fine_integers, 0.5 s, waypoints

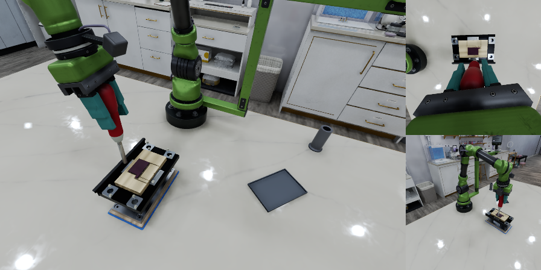R 375 21 254, -4 24 -97, 99 17 0, 38. Camera 607 294 500, -70 -25 -67, -38 92 6
37493,2090,25427,-18978,-22539,-2325,3830

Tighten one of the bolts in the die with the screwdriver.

35114,2017,24485,-18940,-22464,-2316,38
